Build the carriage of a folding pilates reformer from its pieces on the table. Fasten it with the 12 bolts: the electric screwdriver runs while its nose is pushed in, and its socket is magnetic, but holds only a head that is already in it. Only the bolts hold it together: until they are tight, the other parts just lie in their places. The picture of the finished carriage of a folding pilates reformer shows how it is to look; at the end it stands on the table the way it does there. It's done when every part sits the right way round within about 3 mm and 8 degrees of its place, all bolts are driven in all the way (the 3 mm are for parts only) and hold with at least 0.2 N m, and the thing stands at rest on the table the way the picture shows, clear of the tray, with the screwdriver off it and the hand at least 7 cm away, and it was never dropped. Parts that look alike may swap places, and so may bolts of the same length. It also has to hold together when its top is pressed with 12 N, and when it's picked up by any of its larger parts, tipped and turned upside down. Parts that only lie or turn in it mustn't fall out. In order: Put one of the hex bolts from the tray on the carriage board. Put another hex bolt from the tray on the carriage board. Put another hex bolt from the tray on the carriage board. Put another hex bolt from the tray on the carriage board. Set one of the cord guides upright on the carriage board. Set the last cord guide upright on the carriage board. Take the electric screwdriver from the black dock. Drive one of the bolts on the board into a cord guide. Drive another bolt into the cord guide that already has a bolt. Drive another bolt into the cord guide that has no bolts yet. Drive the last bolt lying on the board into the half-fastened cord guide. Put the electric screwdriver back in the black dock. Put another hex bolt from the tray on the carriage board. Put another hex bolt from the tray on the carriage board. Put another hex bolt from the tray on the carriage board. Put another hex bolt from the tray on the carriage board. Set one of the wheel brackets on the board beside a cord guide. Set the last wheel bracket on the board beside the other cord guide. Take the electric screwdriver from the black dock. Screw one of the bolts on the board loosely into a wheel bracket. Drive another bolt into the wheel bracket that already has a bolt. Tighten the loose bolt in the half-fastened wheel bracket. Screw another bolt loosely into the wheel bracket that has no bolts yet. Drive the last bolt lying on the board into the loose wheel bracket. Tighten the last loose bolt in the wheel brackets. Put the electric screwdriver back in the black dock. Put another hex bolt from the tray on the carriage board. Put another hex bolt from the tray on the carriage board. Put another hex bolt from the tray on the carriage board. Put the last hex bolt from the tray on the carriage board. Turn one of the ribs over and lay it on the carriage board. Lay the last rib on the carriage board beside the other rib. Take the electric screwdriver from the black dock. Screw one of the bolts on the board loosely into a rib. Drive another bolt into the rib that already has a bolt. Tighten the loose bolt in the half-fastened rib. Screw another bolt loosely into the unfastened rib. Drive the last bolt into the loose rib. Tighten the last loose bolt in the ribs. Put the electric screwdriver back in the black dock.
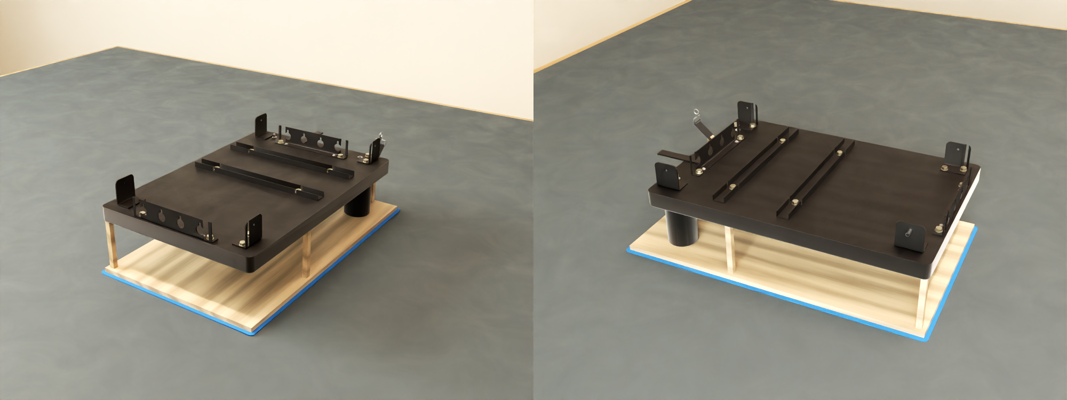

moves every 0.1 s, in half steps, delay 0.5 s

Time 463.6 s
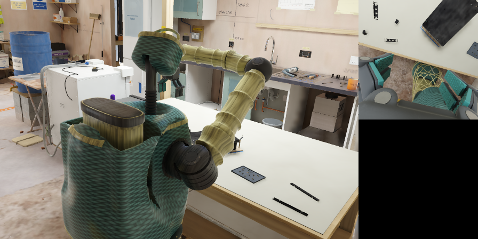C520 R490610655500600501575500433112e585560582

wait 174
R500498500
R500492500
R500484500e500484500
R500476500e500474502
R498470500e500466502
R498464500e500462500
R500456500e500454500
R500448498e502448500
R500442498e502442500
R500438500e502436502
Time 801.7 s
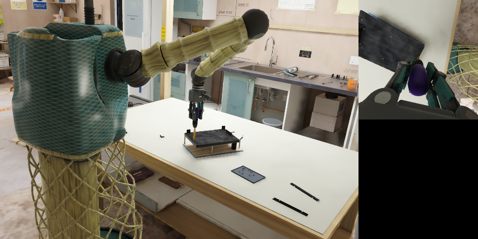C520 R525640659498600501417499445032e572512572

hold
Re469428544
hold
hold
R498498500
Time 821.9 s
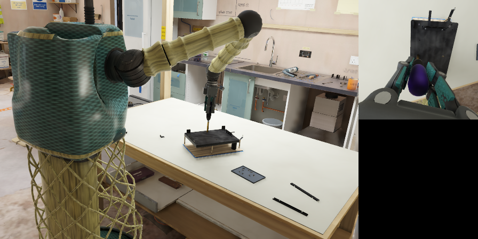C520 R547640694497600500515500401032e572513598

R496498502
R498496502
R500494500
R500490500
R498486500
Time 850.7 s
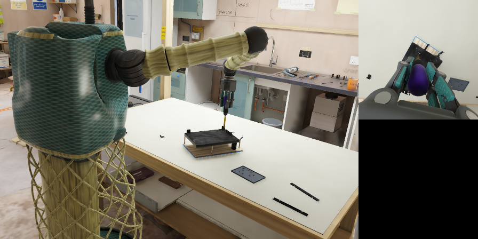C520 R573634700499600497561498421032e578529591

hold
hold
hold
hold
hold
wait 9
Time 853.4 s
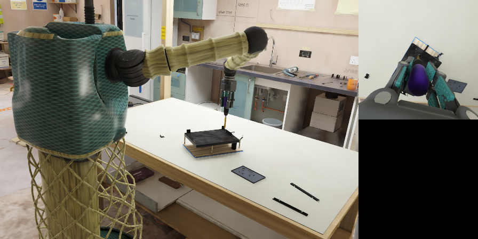C520 R573634700499600497562498422032e578529591

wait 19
R498498500
R498502500
R498508500502500500500
R500514502
R500518502
R498514500
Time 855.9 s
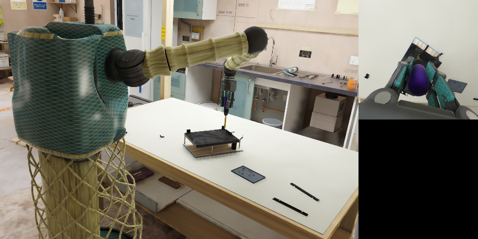C520 R573634700499600497562498422032e578529591

R498508500
R498502500
hold
hold
hold
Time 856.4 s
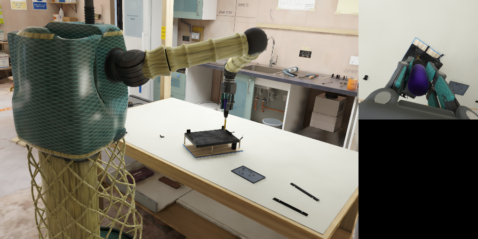C520 R574638700499600498562499422032e578531592

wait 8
R498498500
R498500502
hold
R498500500
hold
hold
R500500498
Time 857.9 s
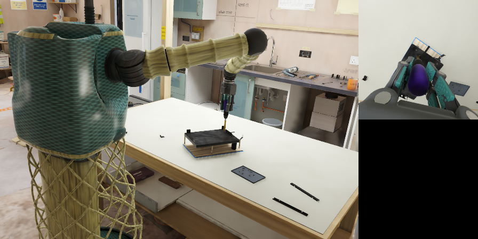C520 R574639700499600498562499422032e579531593

R502500498
R504500500
R502498502
R502496504
R500498504
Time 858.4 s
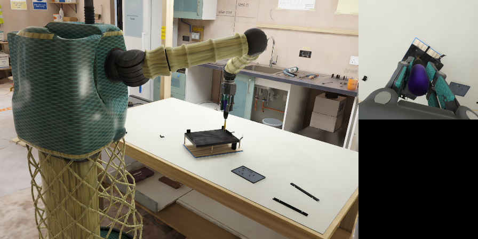C520 R573639701499600498562499422032e579531592

R496498504
R496500504
R494500502502500498500
hold
R496498498
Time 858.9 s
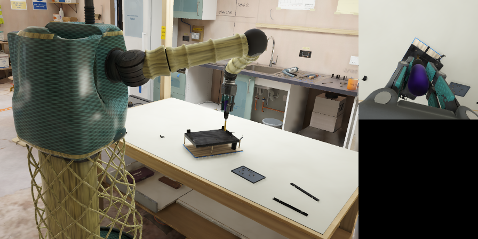C520 R574640701499600497562499422032e579532593

R498498496
R500500496
hold
R500500500
R500500502
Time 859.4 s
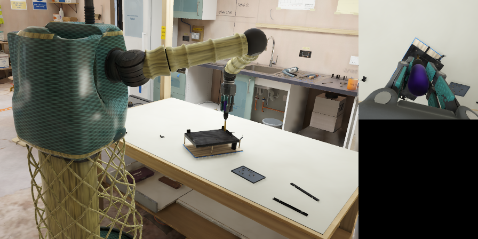C520 R574640701500600497562498422032e578531594

hold
R498500502
hold
hold
hold
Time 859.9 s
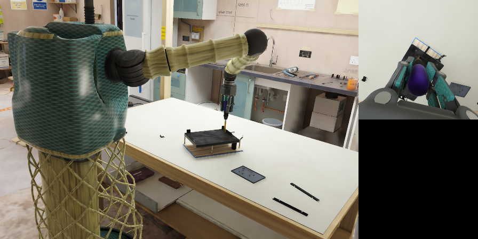C520 R574640701499600498562499422032e579532593

hold
Re498492502
hold
hold
hold
hold
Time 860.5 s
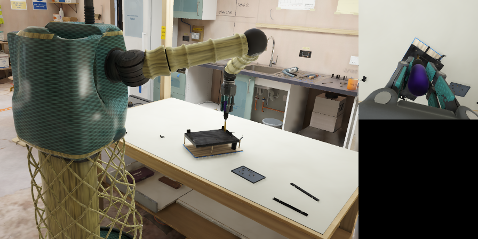C520 R574640701500600498562498422032e579532593

hold
hold
hold
hold
hold
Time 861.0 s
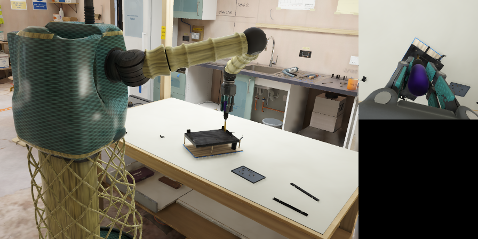C520 R574640701500600497562498422032e578530594

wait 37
R500502500
R500508500
R500512500
R500510502
R500510502
hold
hold
hold
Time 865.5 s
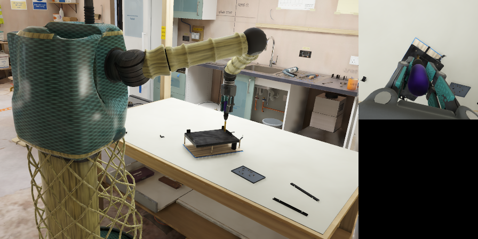C520 R574641701500600498562499422032e578531594

hold
R500508500
hold
hold
R500508500
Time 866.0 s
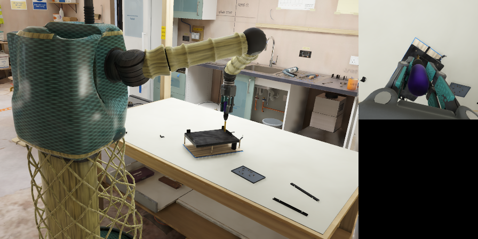C520 R574641701500600497562498422032e578531595

hold
R500508500
hold
R500508500
hold
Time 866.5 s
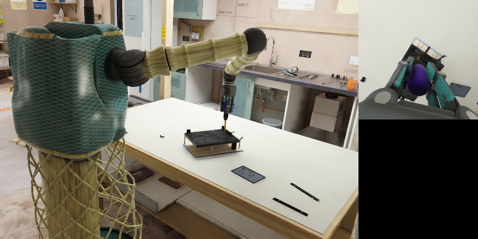C520 R574642701500600497562498422032e578531595

R500508500
hold
R500510500
hold
R500508500
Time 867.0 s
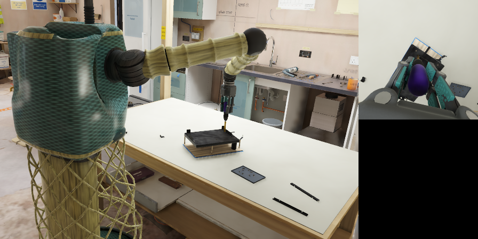C520 R574642701500600498562498422032e578531594

hold
hold
R500508500
hold
hold
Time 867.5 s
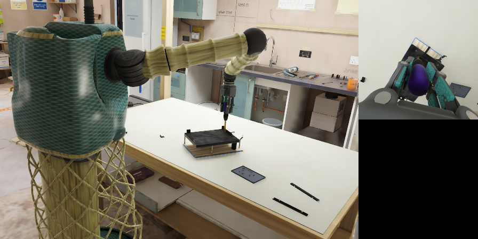C520 R574642701500600498562498422032e578531594

R500510500
hold
hold
R500508500
hold
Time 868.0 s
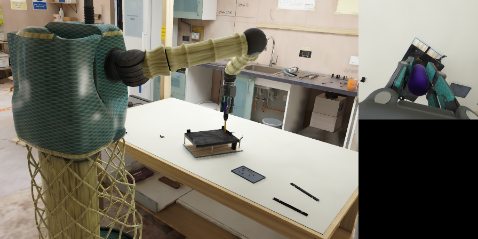C520 R574642701500600498563498422032e578531594

hold
hold
hold
hold
hold
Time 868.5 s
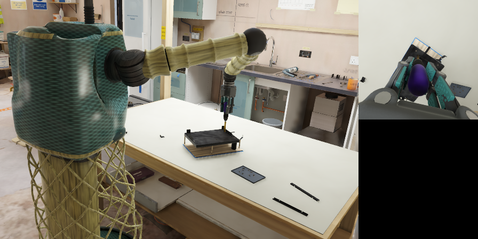C520 R574642701500600498562498422032e578531594

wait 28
R500502500
R498496500
R498488500
R498480500
R498476500
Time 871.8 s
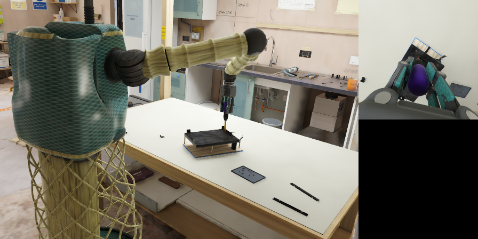C520 R574642701500600498562498422032e578531594

R498476500
R498486500
hold
R500498500
hold
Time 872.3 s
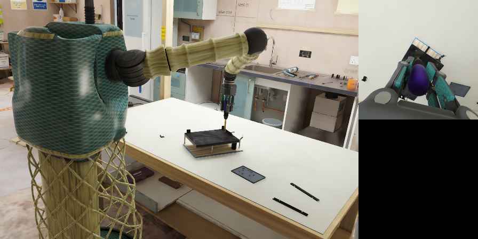C520 R574639701500600498562499422032e578530593

hold
hold
hold
Re494486506
Re486464518
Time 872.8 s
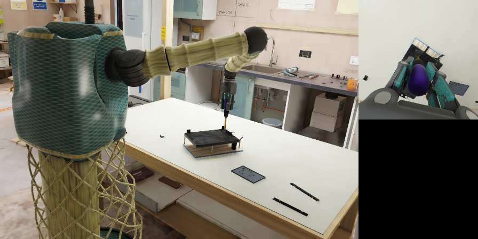C520 R574637700500600498562499422032e578529592

Re480448526
R496494502e476442530
Re474442534
Re472442536
Re468442538
Re467446540
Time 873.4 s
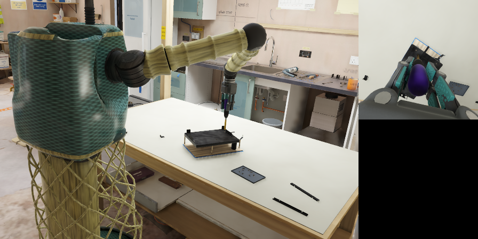C520 R574637701499600498562499422032e576523595

Re465448540
Re463450542
Re461452545
Re463458542
R500496500e474472528
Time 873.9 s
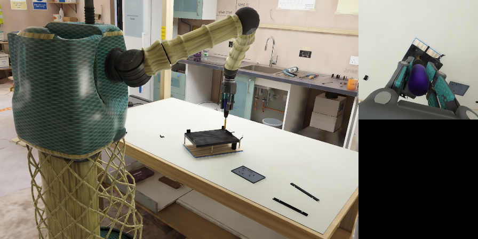C520 R574637701499600498562499422032e568507605

hold
hold
hold
hold
hold
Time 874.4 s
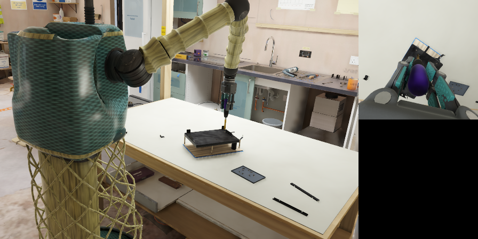C520 R574637701500600498562499422032e559496616

hold
hold
hold
R498498498500502500500
R496496494500508500500
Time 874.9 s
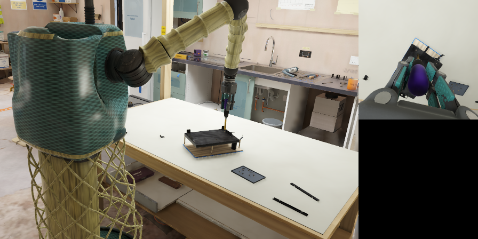C520 R574637701499600498562499422032e559496616

R494494484500514502500
R490494474500524502500
R488494462500534502500e488476486
R483494454498542504500
R481492446498546506500
R481494442498548506500e488470472
